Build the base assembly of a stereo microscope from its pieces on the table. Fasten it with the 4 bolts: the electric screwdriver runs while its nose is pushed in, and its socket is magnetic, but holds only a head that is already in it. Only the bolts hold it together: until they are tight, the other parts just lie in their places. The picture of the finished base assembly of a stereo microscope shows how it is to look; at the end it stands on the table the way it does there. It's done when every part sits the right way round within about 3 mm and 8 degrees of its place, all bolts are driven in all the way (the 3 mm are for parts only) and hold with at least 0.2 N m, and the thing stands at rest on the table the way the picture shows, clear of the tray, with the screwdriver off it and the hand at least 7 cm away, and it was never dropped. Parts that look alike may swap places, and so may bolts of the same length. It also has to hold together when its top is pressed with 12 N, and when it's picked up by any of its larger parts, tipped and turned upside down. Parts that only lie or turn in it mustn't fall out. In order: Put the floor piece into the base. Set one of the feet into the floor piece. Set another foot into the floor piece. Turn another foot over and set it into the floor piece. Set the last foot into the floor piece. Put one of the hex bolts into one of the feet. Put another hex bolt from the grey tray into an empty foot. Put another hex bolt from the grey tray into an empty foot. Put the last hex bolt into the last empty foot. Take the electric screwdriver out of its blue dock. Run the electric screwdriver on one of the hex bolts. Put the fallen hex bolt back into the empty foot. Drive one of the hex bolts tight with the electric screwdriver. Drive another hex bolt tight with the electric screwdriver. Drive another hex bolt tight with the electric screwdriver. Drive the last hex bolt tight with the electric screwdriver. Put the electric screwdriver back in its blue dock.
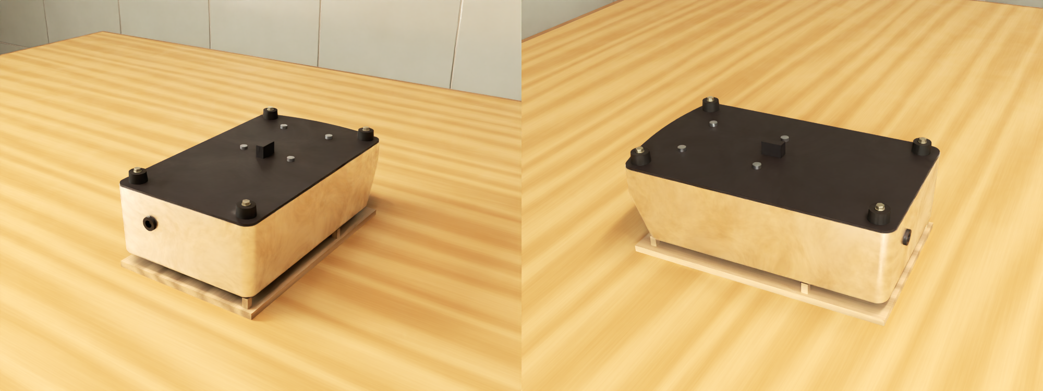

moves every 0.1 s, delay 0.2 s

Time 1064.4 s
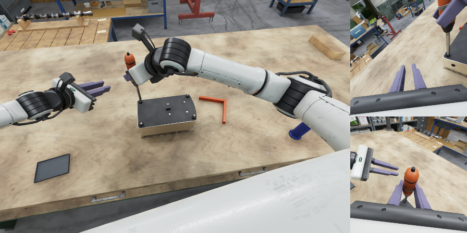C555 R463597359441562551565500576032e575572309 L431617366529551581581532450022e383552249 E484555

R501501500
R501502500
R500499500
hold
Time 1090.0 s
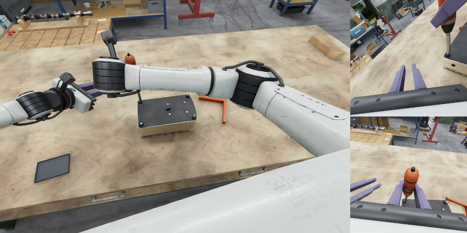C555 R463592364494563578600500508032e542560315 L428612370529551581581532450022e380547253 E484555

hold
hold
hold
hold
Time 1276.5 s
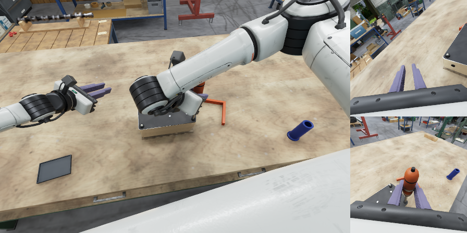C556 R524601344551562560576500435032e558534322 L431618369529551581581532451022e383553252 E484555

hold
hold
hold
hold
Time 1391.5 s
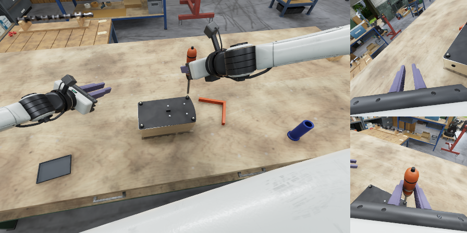C556 R513596372464561570589500545032e606527308 L431618369529551581581532451022e383553252 E484555

R500504500
R500503500
R500502499
R500501499
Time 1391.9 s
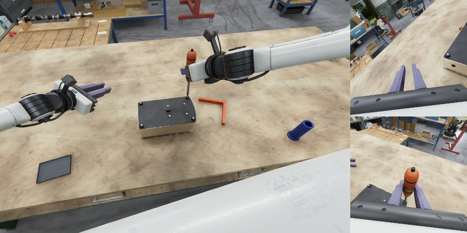C556 R513598372464561570589500545032e605529308 L431618369529551581581532451022e383553252 E484555

hold
R500501500
hold
R501501499
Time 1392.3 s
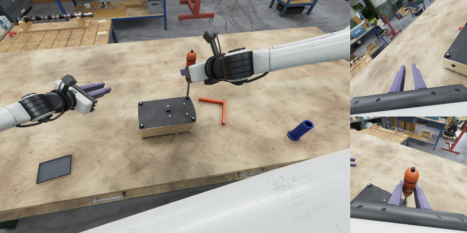C556 R513599372464561570589500545032e605529308 L431618369529551581581532451022e383553252 E484555

R501500500
R500501500
R500502500
R500499500
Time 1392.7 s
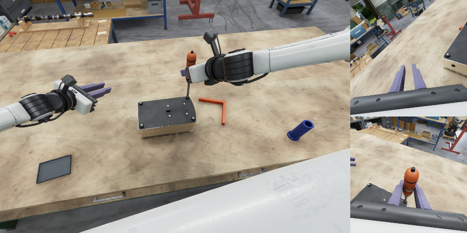C556 R513599372464561570589500545032e605530308 L431618369529551581581532451022e383553252 E484555

hold
hold
hold
hold
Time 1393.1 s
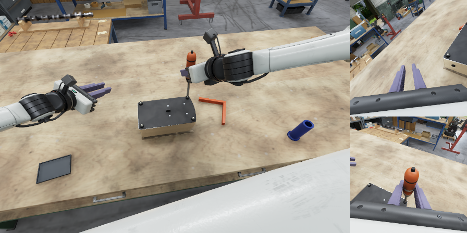C556 R513599372464561570589500545032e605530308 L431618369529551581581532451022e383553252 E484555

hold
hold
hold
hold
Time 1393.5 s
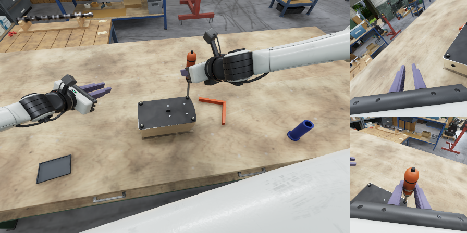C556 R513599372464561570589500545032e605530308 L431618369529551581581532451022e383553252 E484555

hold
hold
hold
hold
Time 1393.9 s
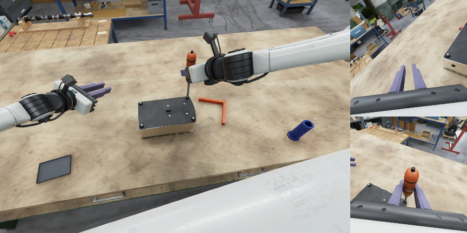C556 R513599372464561570589500545032e605530308 L431618369529551581581532451022e383553252 E484555

hold
hold
hold
hold
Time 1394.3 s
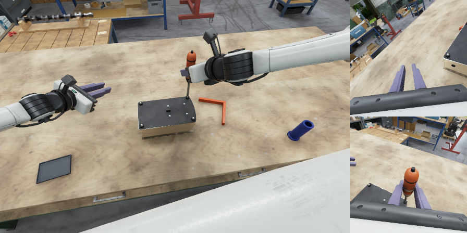C556 R513599372464561570589500545032e605530308 L431618369529551581581532451022e383553252 E484555

hold
hold
hold
hold
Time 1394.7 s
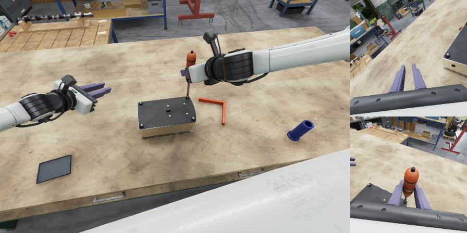C556 R513599372464561570589500545032e605530308 L431618369529551581581532451022e383553252 E484555

hold
hold
hold
hold
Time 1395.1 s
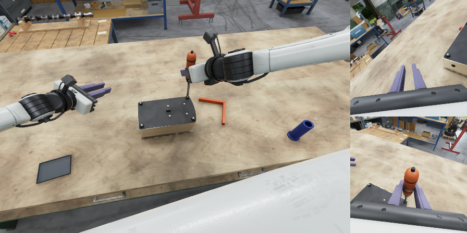C556 R513599372464561570589500545032e605530308 L431618369529551581581532451022e383553252 E484555

hold
hold
hold
hold
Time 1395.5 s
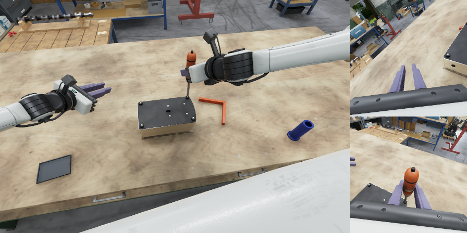C556 R513599372464561570589500545032e605530308 L431618369529551581581532451022e383553252 E484555

hold
hold
hold
hold
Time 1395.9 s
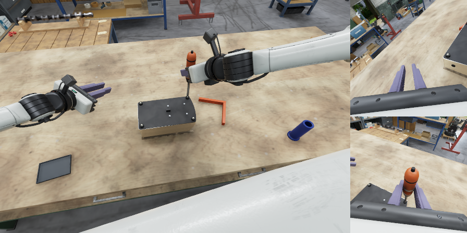C556 R513599372464561570589500545032e605530308 L431618369529551581581532451022e383553252 E484555

hold
hold
hold
hold
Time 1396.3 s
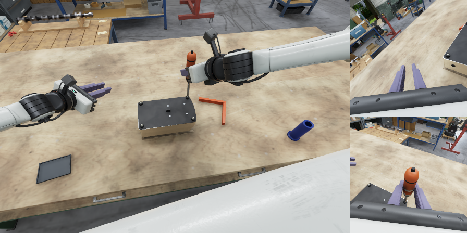C556 R513599372464561570589500545032e605530308 L431618369529551581581532451022e383553252 E484555

hold
hold
hold
hold
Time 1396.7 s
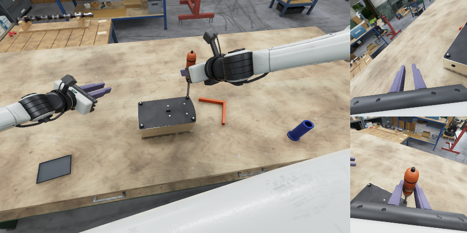C556 R513599372464561570589500545032e605530308 L431618369529551581581532451022e383553252 E484555

hold
hold
hold
hold
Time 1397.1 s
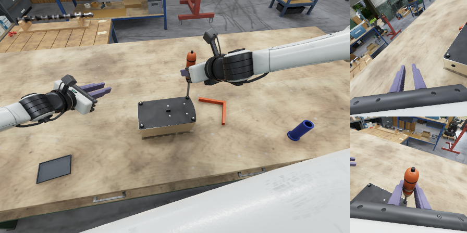C556 R513599372464561570589500545032e605530308 L431618369529551581581532451022e383553252 E484555

hold
hold
hold
hold
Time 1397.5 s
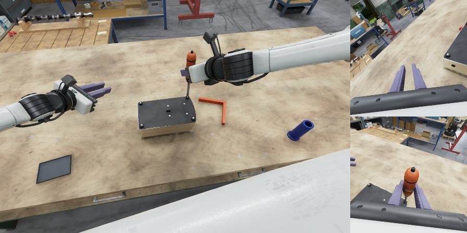C556 R513599372464561570589500545032e605530308 L431618369529551581581532451022e383553252 E484555

hold
hold
hold
hold
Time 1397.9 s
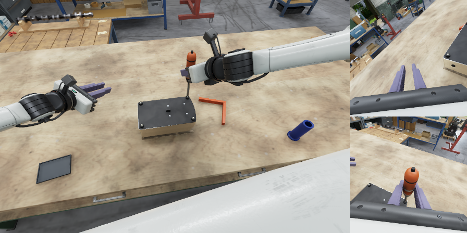C556 R513599372464561570589500545032e605530308 L431618369529551581581532451022e383553252 E484555

hold
hold
hold
hold
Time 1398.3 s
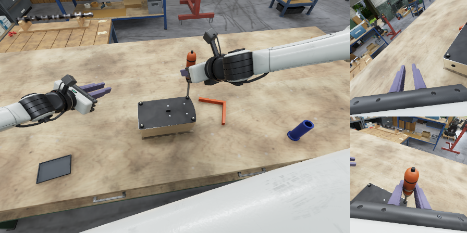C556 R513599372464561570589500545032e605530308 L431618369529551581581532451022e383553252 E484555

hold
hold
hold
hold
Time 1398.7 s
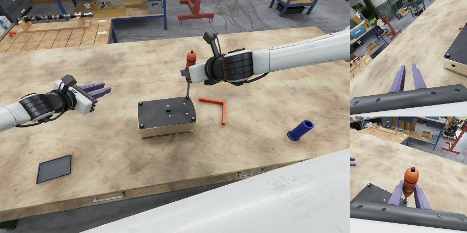C556 R513599372464561570589500545032e605530308 L431618369529551581581532451022e383553252 E484555

hold
hold
hold
hold
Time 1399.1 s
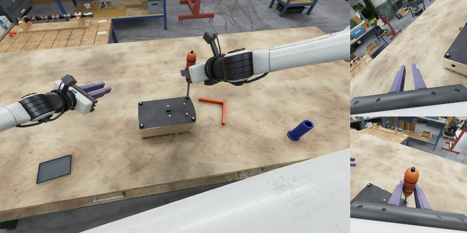C556 R513599372464561570589500545032e605530308 L431618369529551581581532451022e383553252 E484555

hold
hold
hold
hold
